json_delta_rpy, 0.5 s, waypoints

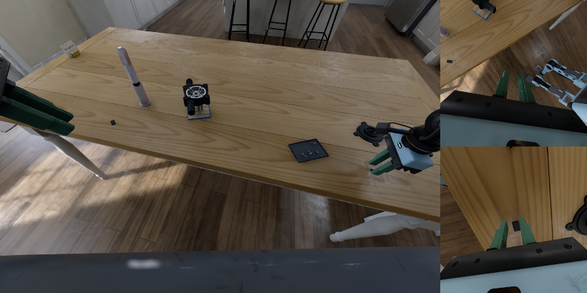R 449 -492 790, 2 5 -100, 96 -30 1, 26. L 404 256 1048, 21 -37 -91, -87 -50 0, 20. Base. Head -1 54. Camera 205 -1 1246, 59 -1 -81, -2 -100 0

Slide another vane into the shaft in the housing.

{"right": {"position": {"x": 2.6, "y": -1.3, "z": -18.9}, "rotation": {"roll": 0.0, "pitch": 0.0, "yaw": -0.5}}, "base": {"forward": 0.1, "left": 0.1, "turn_left": 0.0}}
